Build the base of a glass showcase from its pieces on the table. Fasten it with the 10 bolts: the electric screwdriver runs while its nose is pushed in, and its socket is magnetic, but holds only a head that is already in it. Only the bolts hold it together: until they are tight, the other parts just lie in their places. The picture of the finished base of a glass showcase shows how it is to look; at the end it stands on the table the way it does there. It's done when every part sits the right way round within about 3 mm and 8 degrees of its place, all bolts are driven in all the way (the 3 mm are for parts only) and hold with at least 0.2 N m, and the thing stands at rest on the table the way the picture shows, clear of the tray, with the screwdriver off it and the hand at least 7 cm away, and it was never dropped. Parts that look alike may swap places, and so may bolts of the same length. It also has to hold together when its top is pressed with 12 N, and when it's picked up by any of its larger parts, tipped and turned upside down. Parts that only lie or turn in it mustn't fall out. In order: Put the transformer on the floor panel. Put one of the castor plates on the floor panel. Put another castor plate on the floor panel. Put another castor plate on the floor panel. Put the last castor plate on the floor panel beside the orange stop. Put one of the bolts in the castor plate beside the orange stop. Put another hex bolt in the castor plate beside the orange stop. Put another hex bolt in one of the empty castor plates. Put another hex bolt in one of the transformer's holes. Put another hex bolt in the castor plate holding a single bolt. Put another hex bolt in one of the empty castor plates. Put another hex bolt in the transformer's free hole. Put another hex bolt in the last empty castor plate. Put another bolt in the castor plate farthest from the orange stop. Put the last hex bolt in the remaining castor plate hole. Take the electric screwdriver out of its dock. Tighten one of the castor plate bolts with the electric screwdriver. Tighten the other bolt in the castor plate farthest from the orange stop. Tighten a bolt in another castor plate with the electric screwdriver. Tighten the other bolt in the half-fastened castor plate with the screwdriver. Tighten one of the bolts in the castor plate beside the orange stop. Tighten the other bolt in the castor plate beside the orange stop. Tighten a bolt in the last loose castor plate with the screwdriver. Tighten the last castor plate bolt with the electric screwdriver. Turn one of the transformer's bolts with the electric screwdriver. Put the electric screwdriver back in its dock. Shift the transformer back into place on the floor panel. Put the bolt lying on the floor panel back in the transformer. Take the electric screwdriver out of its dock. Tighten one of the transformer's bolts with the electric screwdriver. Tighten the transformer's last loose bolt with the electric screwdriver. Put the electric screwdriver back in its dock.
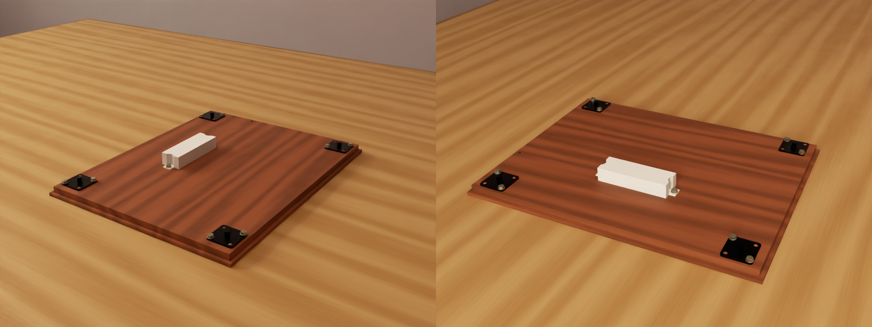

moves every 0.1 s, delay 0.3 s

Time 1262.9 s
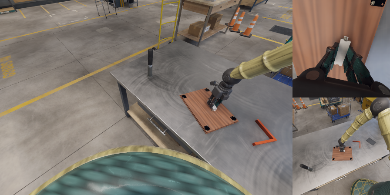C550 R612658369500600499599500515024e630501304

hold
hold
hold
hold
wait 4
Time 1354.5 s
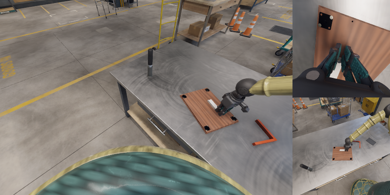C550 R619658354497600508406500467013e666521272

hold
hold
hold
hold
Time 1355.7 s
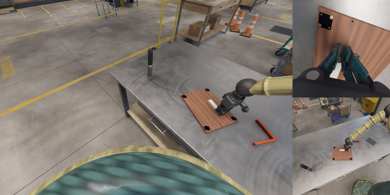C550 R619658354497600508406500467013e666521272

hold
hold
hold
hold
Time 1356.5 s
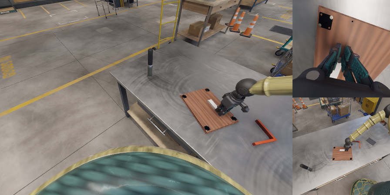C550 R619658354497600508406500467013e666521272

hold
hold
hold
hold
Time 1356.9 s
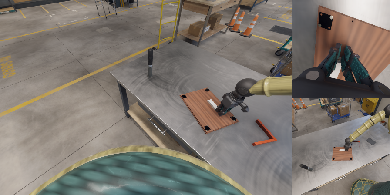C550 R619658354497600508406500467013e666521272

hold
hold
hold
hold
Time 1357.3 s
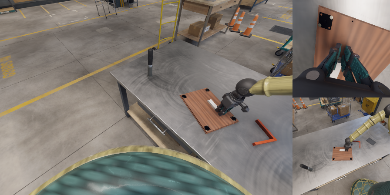C550 R619658354497600508406500467013e666521272

hold
hold
hold
hold
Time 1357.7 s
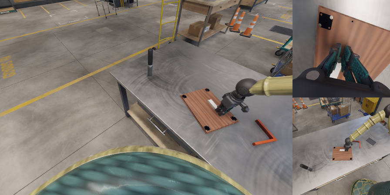C550 R619658354497600508406500467013e666521272

hold
hold
hold
hold
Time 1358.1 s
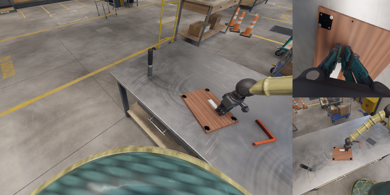C550 R619658354497600508406500467013e666521272

hold
hold
hold
hold
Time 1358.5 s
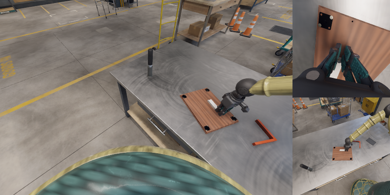C550 R619658354497600508406500467013e666521272

hold
hold
hold
hold
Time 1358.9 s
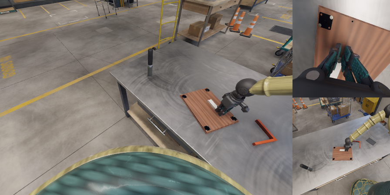C550 R619658354497600508406500467013e666521272

hold
hold
hold
hold
hold
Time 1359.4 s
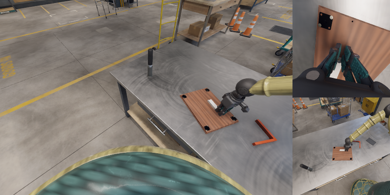C550 R619658354497600508406500467013e666521272

hold
hold
hold
hold
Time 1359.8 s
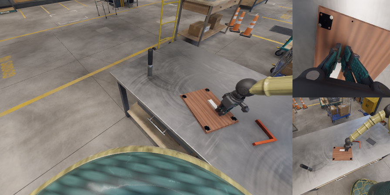C550 R619658354497600508406500467013e666521272

hold
hold
hold
hold
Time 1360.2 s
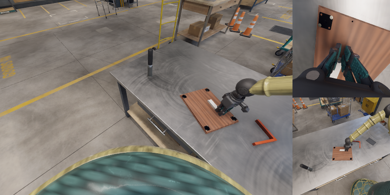C550 R619658354497600508406500467013e666521272

hold
hold
hold
hold
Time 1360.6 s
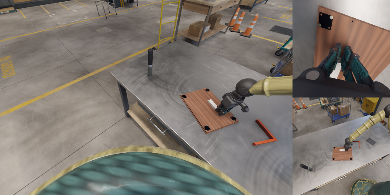C550 R619658354497600508406500467013e666521272

hold
hold
hold
hold
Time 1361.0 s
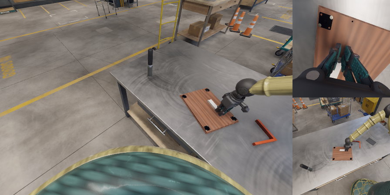C550 R619658354497600508406500467013e666521272

hold
hold
hold
hold
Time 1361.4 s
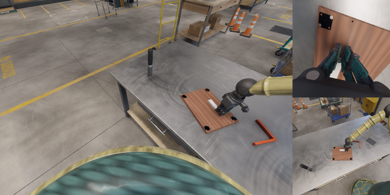C550 R619658354497600508406500467013e666521272

hold
hold
hold
hold
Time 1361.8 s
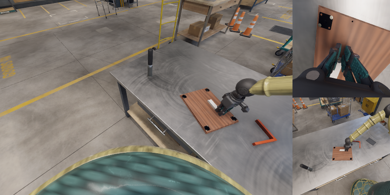C550 R619658354497600508406500467013e666521272

hold
hold
hold
hold
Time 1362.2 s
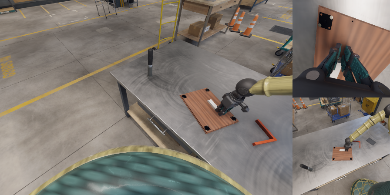C550 R619658354497600508406500467013e666521272

hold
hold
hold
hold
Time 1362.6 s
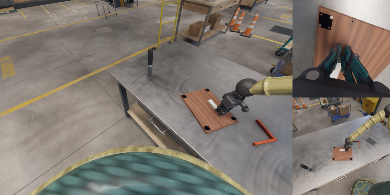C550 R619658354497600508406500467013e666521272

R500500500500500500494
hold
hold
hold
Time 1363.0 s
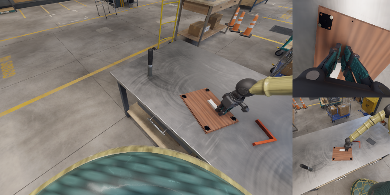C550 R619658354497600508406500467013e666521272

hold
hold
hold
R500500499
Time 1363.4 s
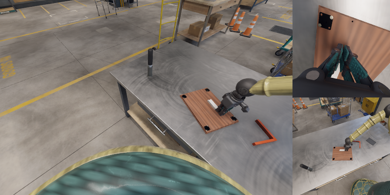C550 R619658354497600508406499467005e666521272

hold
hold
R500500499
hold
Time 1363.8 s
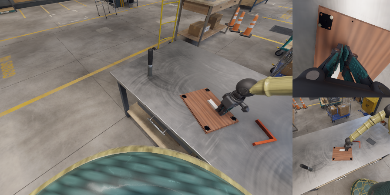C550 R619658354497600508406499467005e666521272

R500500498
hold
hold
hold
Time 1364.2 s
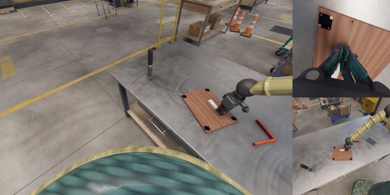C550 R619658354497600508406499467005e666521271

hold
hold
hold
hold
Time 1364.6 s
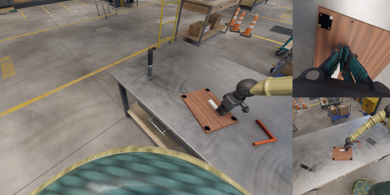C550 R619658353497600508406499467005e666521271

hold
hold
hold
hold
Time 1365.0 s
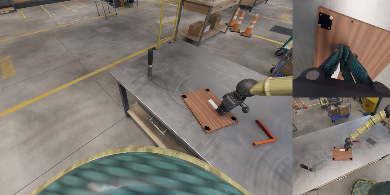C550 R619658353497600508406499467005e666521271

hold
hold
hold
hold
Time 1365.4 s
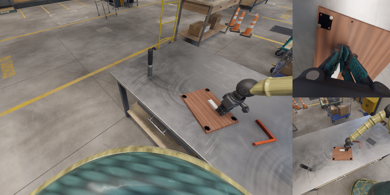C550 R619658353497600508406499467005e666521271

hold
hold
hold
hold
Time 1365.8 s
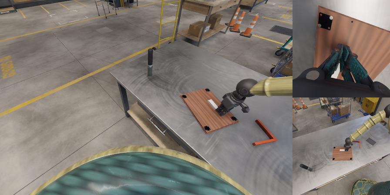C550 R619658353497600508406499467005e666521271

hold
hold
hold
hold
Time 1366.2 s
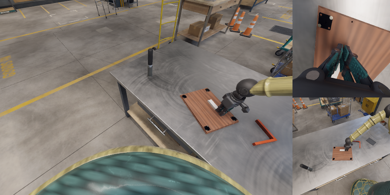C550 R619658353497600508406499467005e666521271

hold
hold
hold
hold
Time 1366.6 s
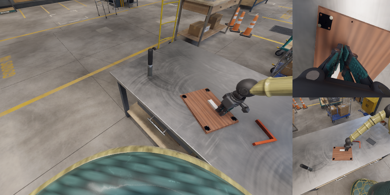C550 R619658353497600508406499467005e666521271

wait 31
R500500499499500499507
hold
R500500499500500500500
hold
hold
hold
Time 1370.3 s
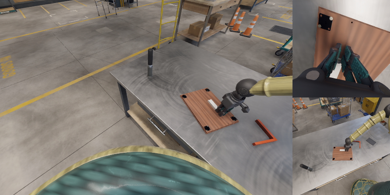C550 R619658353497600507406500467013e666520272

hold
hold
hold
hold
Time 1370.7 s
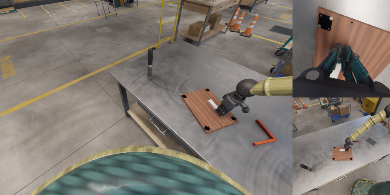C550 R619658353497600508406500467013e666521271

hold
hold
hold
hold
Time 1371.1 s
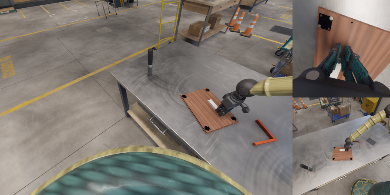C550 R619658353497600508406500467013e666521271

hold
hold
hold
hold
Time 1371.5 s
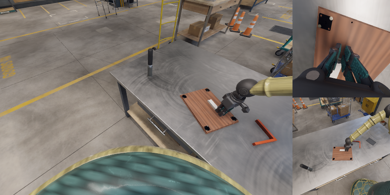C550 R619658353497600508406500467013e666521271

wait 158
R500497500
R499494500
R499487500
R499481501
R496480503500499500500
R492483506499497500540
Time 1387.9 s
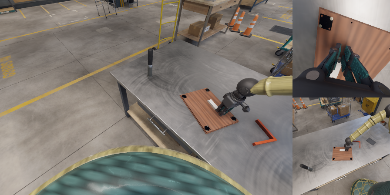C550 R619657353497600508406500467013e666520271

R485484514499493500540
R477484522499490499540
R470482528500488499531
R465480532500486500500
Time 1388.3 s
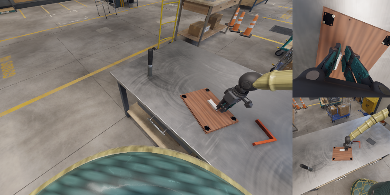C550 R616649355497600507407499464025e666517268

R463478533499485500500
R462478534499484500500
R461478534500484500500
R460478534500484500500
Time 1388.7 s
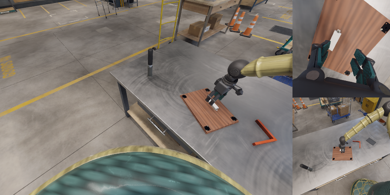C550 R603640368496600506416500447070e659514279

R461479533500484500500
R460480534500484500500
R460479535500485499500
R460479535500485499500
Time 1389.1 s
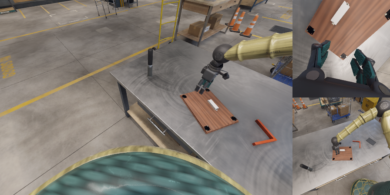C550 R586631383496600503431500428070e648512293

R459478535500484500500
R460478534500484500500
R461478534500484499500
R460477534500484499500
